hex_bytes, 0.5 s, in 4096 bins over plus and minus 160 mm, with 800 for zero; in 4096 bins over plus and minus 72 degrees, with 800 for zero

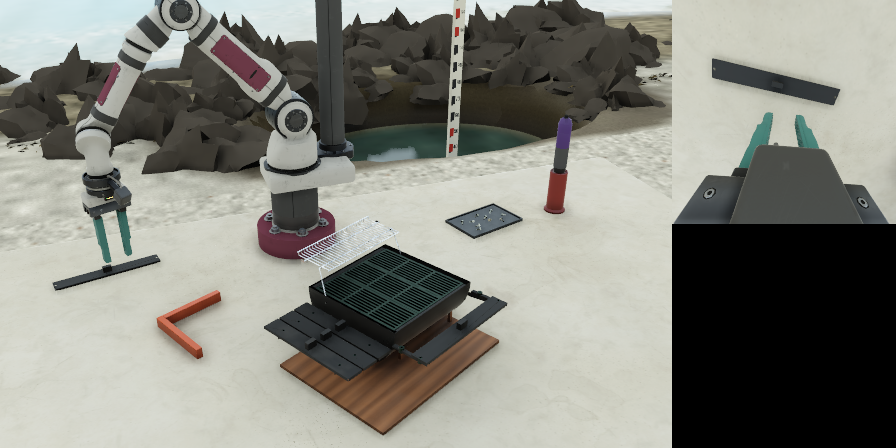R -455 711 1233, 1 100 -1, 80 0 60, 32. Camera 773, -1 47 88, 100 3 0

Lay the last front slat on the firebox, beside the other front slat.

9C775B95D7F77FE8C29A9
